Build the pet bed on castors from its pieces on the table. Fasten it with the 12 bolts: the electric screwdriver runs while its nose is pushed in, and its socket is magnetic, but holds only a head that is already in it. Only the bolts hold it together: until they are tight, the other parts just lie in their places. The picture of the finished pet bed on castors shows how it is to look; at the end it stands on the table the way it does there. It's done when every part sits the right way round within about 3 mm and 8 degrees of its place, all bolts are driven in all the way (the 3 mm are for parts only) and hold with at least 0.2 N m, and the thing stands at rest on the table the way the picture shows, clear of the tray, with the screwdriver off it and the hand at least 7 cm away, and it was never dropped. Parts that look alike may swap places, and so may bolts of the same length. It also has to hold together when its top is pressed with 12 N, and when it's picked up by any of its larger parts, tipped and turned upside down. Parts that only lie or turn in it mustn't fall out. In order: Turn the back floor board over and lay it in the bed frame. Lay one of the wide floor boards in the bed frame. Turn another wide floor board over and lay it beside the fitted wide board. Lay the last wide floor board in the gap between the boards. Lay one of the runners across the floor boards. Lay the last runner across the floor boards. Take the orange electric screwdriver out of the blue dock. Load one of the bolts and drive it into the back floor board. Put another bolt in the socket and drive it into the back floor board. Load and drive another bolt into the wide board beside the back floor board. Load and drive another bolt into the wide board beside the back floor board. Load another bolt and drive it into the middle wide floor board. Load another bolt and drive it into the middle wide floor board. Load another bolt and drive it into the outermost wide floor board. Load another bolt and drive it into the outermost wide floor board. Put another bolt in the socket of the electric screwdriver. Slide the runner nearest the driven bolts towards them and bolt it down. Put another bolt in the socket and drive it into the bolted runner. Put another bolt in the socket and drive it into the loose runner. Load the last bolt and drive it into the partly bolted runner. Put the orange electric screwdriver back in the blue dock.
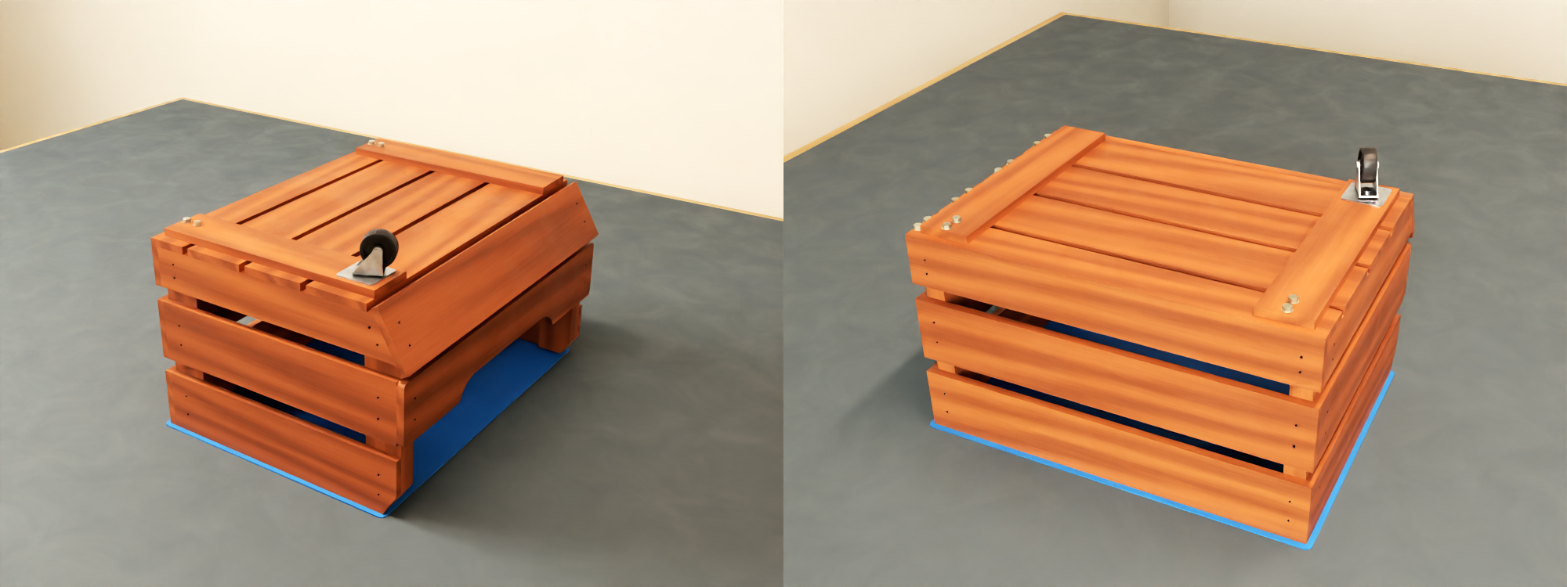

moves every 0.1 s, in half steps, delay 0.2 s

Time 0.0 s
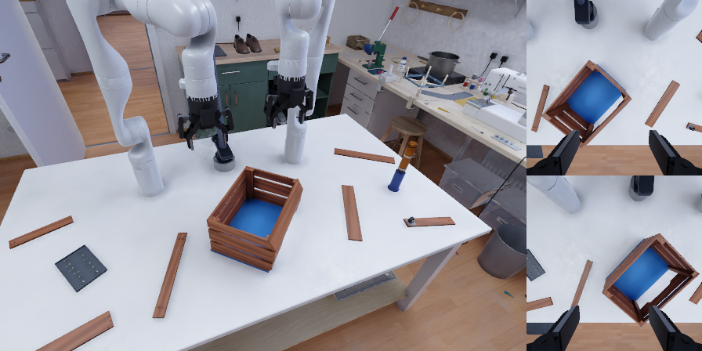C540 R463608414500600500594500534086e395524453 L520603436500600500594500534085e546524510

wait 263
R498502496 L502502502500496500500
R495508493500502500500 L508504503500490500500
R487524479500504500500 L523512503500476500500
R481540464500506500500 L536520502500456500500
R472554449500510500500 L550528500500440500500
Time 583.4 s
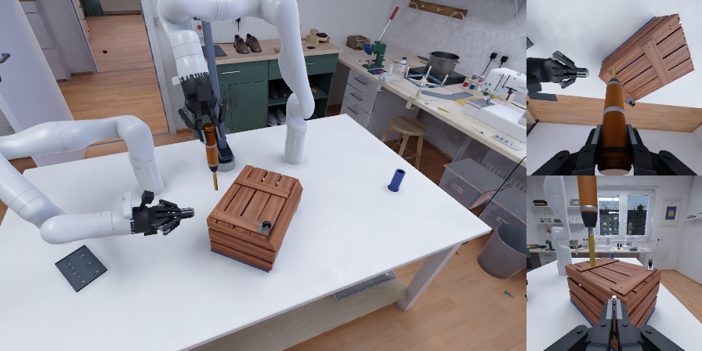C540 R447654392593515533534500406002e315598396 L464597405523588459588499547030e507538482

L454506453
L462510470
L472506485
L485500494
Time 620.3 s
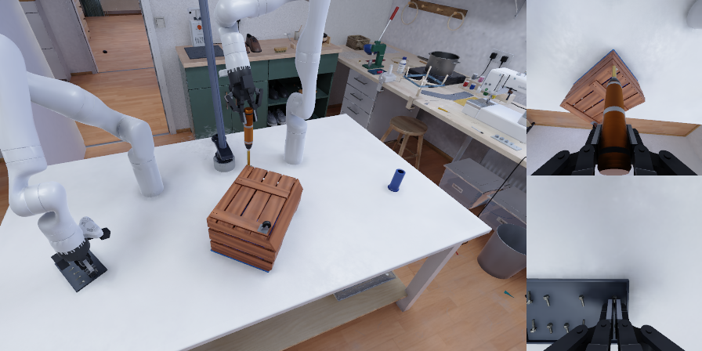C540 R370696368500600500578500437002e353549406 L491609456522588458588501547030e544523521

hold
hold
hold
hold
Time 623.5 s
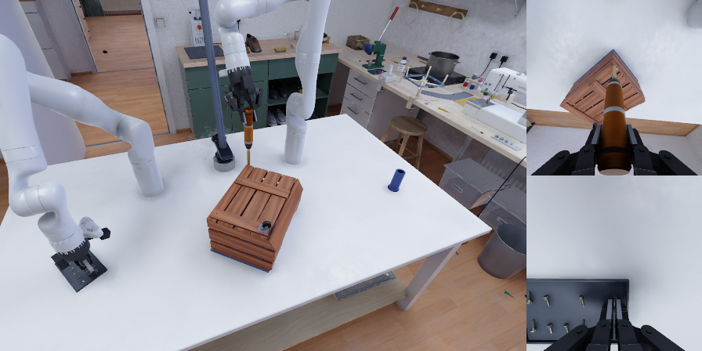C540 R370696368500600500578500437002e353549406 L491609456522588458588501547030e544523521

hold
hold
hold
hold
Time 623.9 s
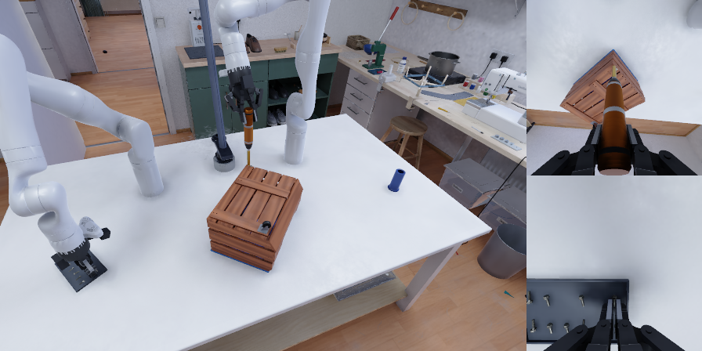C540 R370696368500600500578500437002e353549406 L491609456522588458588501547030e544523521

hold
hold
hold
hold
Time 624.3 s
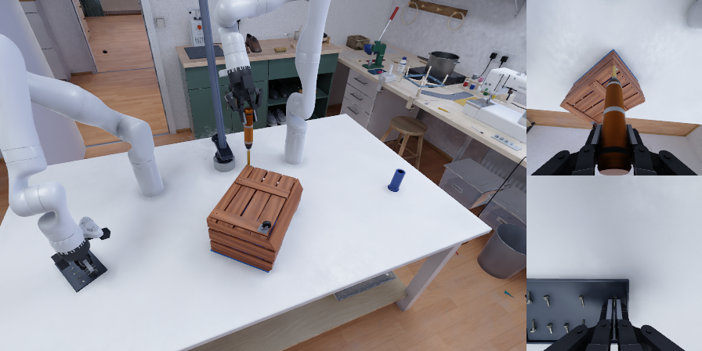C540 R370696368500600500578500437002e353549406 L491609456522588458588501547030e544523521

hold
hold
hold
hold
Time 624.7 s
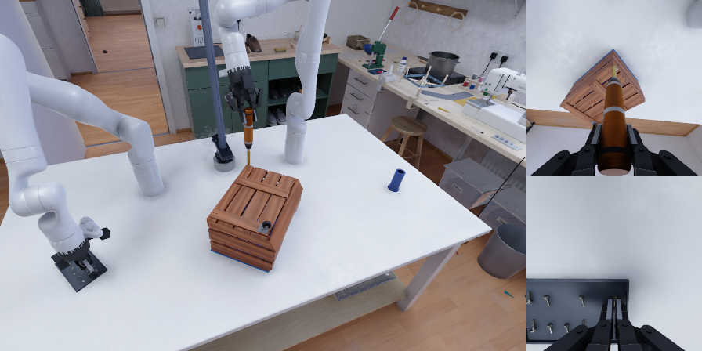C540 R370696368500600500578500437002e353549406 L491609456522588458588501547030e544523521

hold
hold
hold
hold
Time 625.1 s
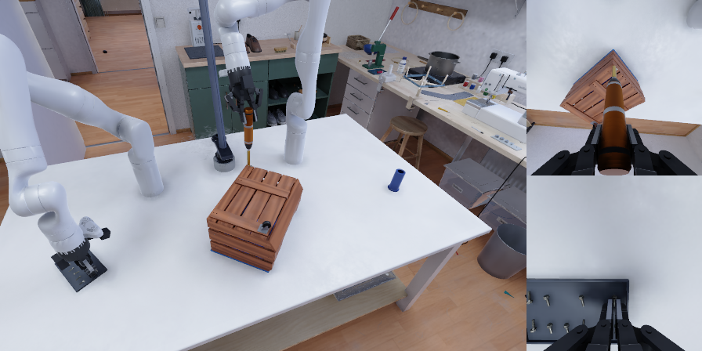C540 R370696368500600500578500437002e353549406 L491609456522588458588501547030e544523521

R500494500500500498500 L502508502
R504484501
R513474506503504494500 L500508500
R536468514508508483500 L500508500
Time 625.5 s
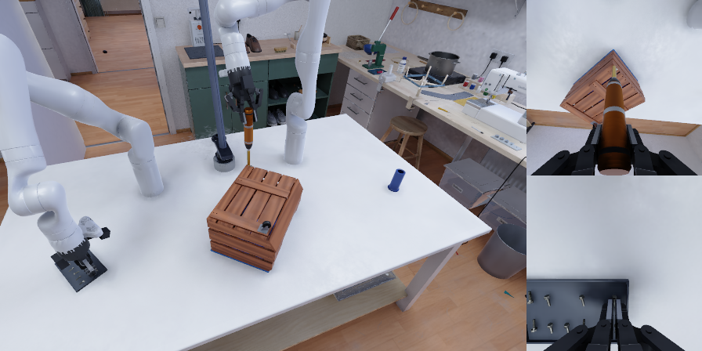C540 R370694368501600500578499437002e352548408 L491609456522588457588501547030e544523521

R555466517513512472500
R576464525517514462500 L500508500
R589464531521516455500 L500510500
R596460530522518453500
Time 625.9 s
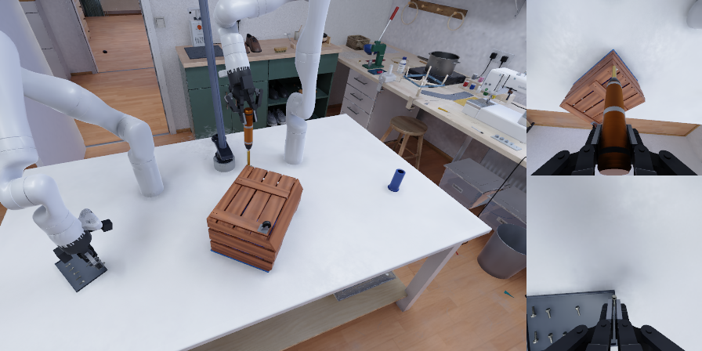C540 R381687372518598507571492430002e344549413 L491609455522588458588501547030e544523521

R598456528526518452500
R598452526528518452500
R598452526528516452500
R596452526528514452500
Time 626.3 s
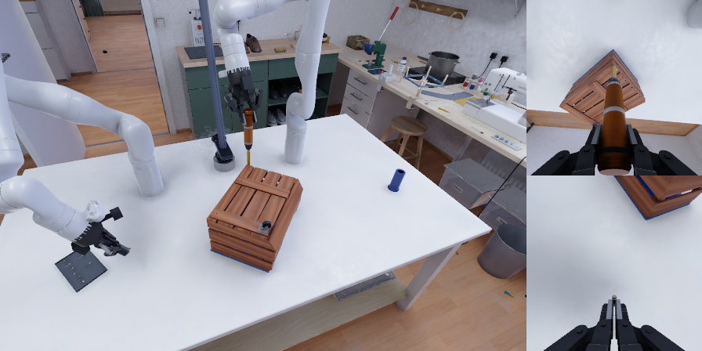C540 R402677378550584519557484420002e331557413 L491610455522588458588500547030e543523521

R596452528531514454500 L502508502
R598450528533514454500
R600448530535512455500 L500508502
R594450531535510455500e465596460
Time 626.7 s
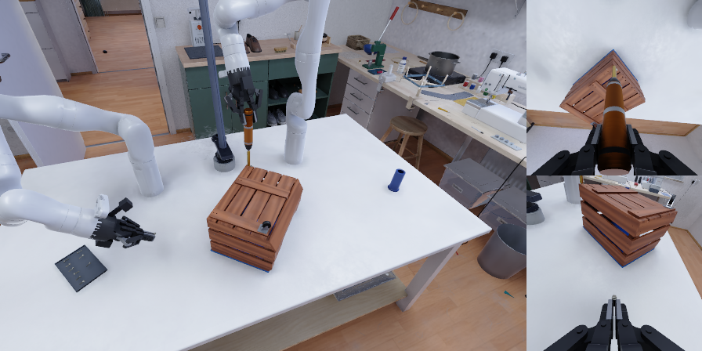C540 R422667384576558528543486411002e320571408 L491610456522588458588501547030e544523521

R587454532533508458500
R576462527530506462500
R563470522524504469500
R542482515516504480500 L502508502
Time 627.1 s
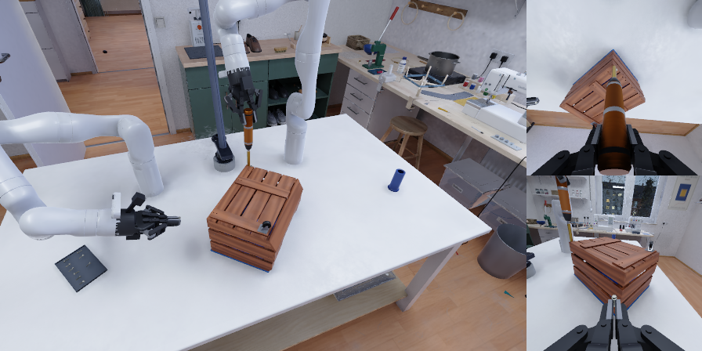C540 R441657390591526533535496407002e315591400 L491610456522588457588500547030e543523521

R521492505509502491500
R508496503503500496500
hold
L500508500502502498500
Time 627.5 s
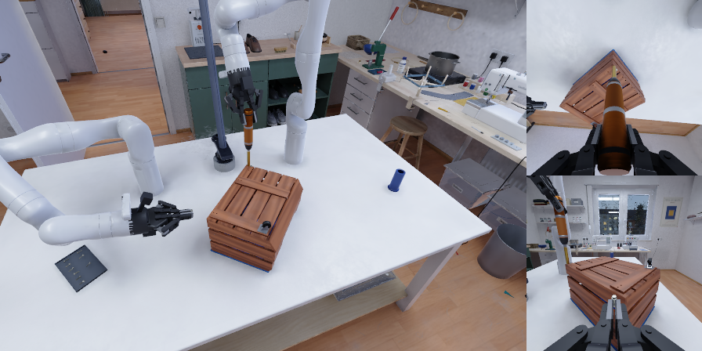C540 R447654391593515534534500406002e314600397 L491610456522588457588501547030e544523521

hold
hold
L502508502
hold
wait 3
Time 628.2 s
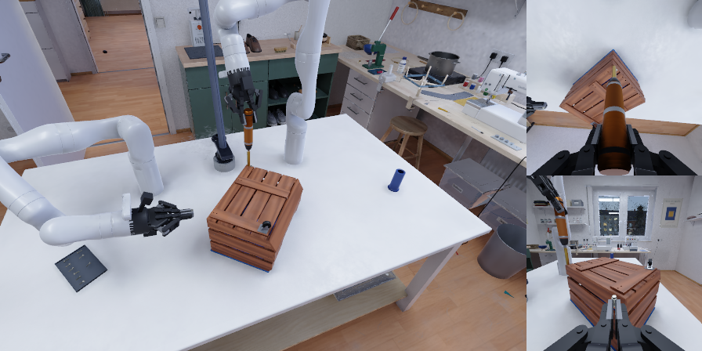C540 R447654392593515533534500406002e314601397 L491610456522588457588501547030e544523521

hold
hold
hold
hold
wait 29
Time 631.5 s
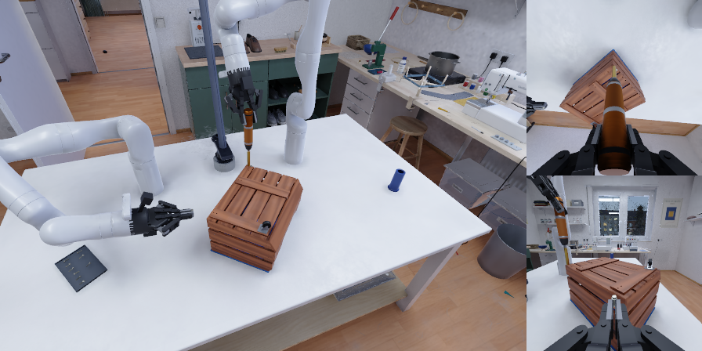C540 R447654392593515533534500406002e314601397 L491610456522588457588501547030e544523521

hold
hold
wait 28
L502506502
L502500500
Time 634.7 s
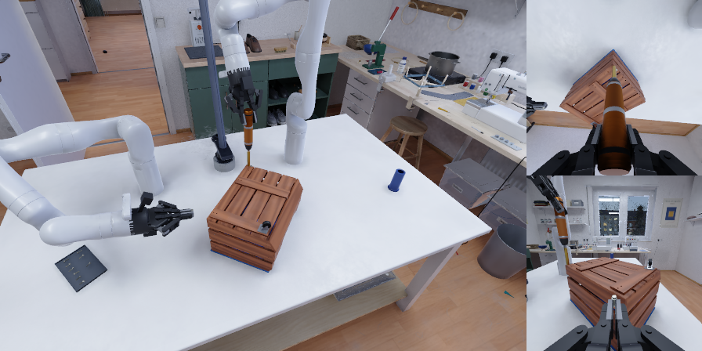C540 R447654392593515533534500406002e314601397 L491610456522588457588501547030e544523521

L502490500
L500480498
L497468494
L488466481
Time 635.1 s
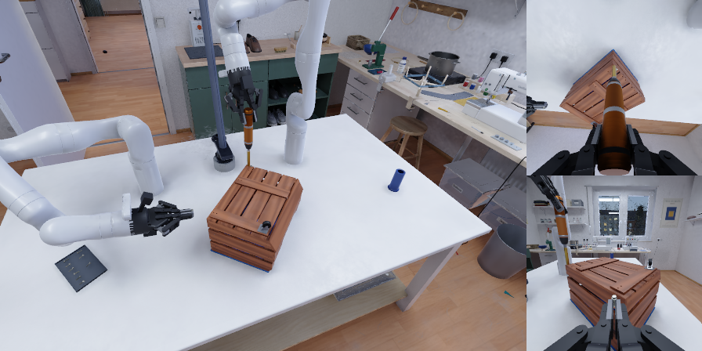C540 R447654392593515533534500406002e314601397 L491608456522588458588500547030e544523521

L475476459
L462482436
L454484419
L449486412
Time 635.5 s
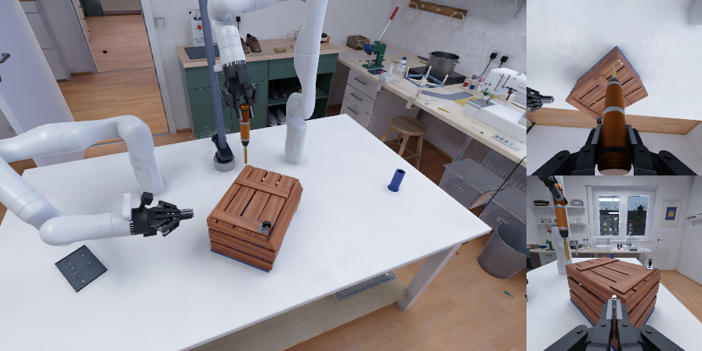C540 R447654392593515533534500406002e314600397 L486603447523588458588499547030e538523515

L444488408e434516440
L446488408
L447488410
L448490408
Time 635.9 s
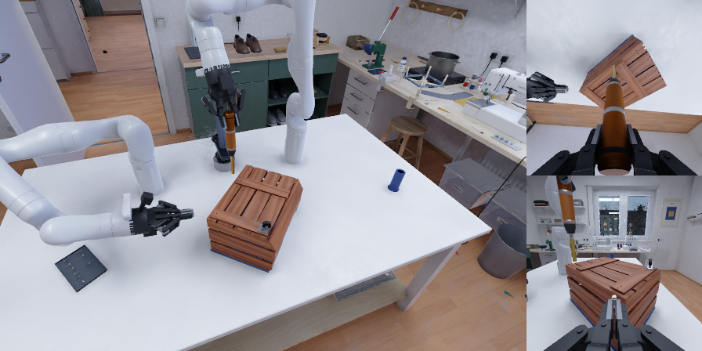C540 R447654392593515534534500406002e314600397 L474600428523588459588499547030e524527501

L446490408
L447490410
L451488415
L456490421
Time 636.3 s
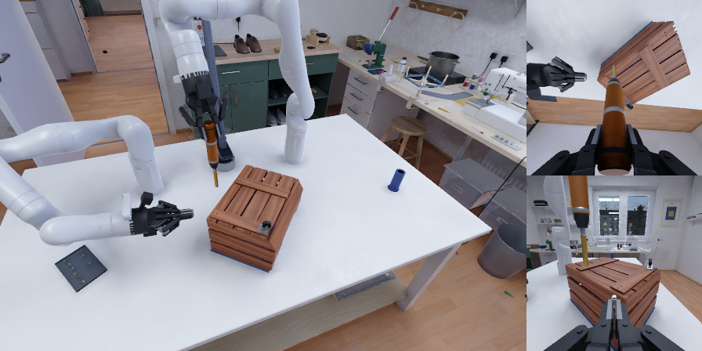C540 R447654392593515534534500406002e314600397 L463598409523588459588499547030e509535486

L459496431
L463504444
L465508464
L471508479
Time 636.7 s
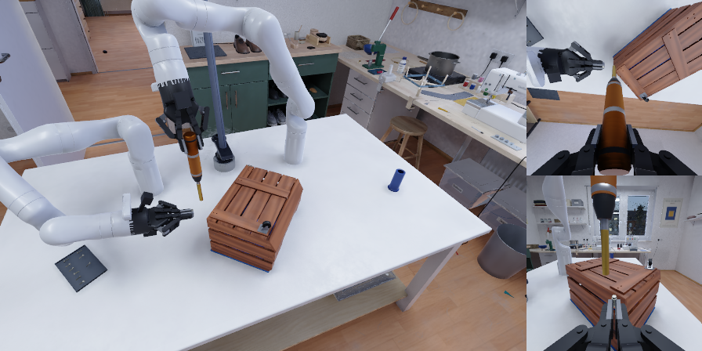C540 R447654392593515534534500406002e314600397 L454598394523588459588499547030e496548473

L481506490
L491504495
hold
hold
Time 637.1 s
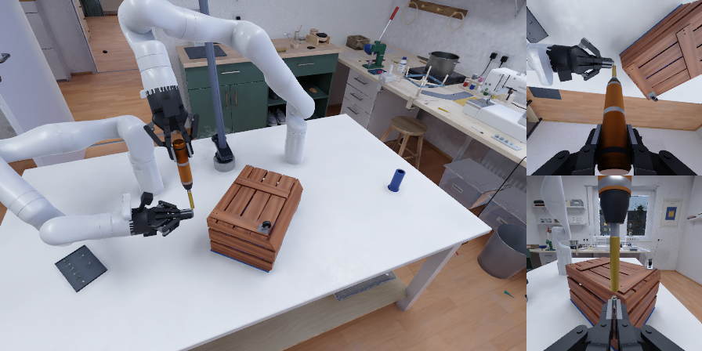C540 R447654392593515533534500406002e314601397 L450599391523588458588500547030e491553470

hold
hold
hold
hold
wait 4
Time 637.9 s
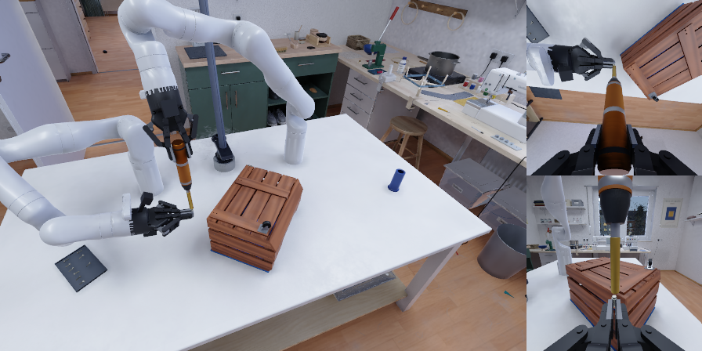C540 R447654392593515533534500406002e314601397 L450599391523588458588500547030e491553470

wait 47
L500500502
L500502502
L500504502
L500506500
L498506500
L500506500
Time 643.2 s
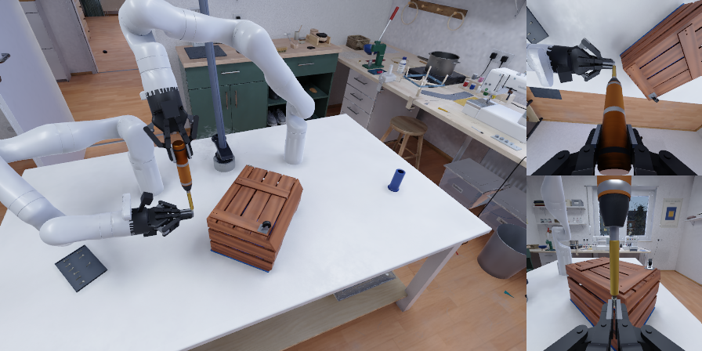C540 R447654392593515533534500406002e314601397 L450601391523588458588500547030e492552471

L500508502
L502508502
L500510500
L500512500
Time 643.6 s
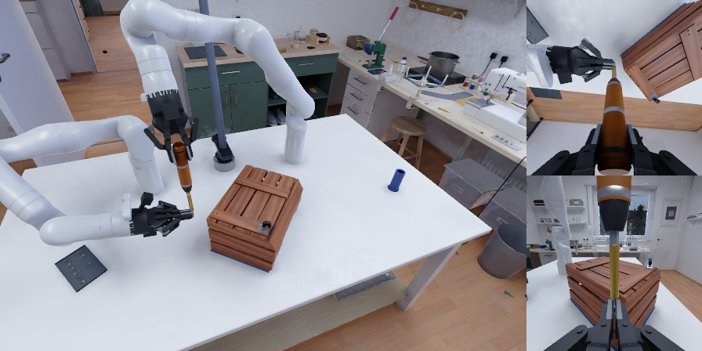C540 R447655391593515533534500406002e314600397 L450602391522588457588500547030e493551471

L500514500
L500514502
hold
L498510502
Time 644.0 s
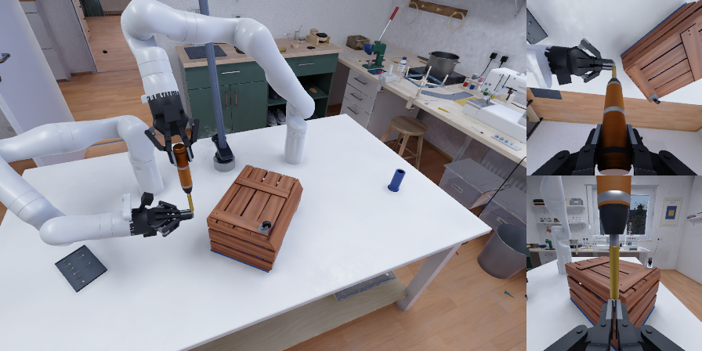C540 R447655391593516533534500406003e314600397 L450603391522588458588500547030e493551471

hold
L498508502
L498502500
L498496498
